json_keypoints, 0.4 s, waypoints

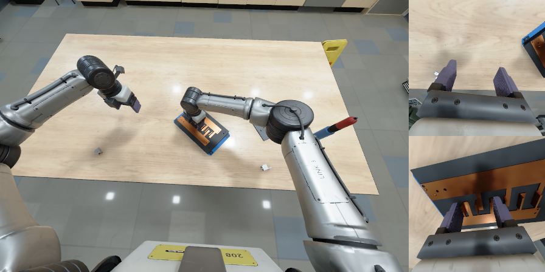R 532 65 35, 1 -1 -100, -66 -75 0, 62. L 521 340 159, 0 -1 -100, -14 -99 1, 76. Base. Camera 216 3 643, 36 2 -93, 5 -100 0
{"right": {"points": [530.5, 66.0, 154.9, 559.2, 95.6, 35.1, 505.4, 34.0, 34.9]}, "left": {"points": [520.8, 340.3, 279.4, 514.0, 292.1, 159.7, 527.2, 387.0, 159.0]}, "base": [0.0, 0.0, 0.000]}

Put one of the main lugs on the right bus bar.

{"right": {"points": [529.8, 49.4, 194.8, 558.5, 79.0, 75.0, 504.7, 17.5, 74.8]}, "left": {"points": [499.7, 247.8, 262.6, 475.9, 219.0, 145.0, 505.8, 268.3, 141.0]}}
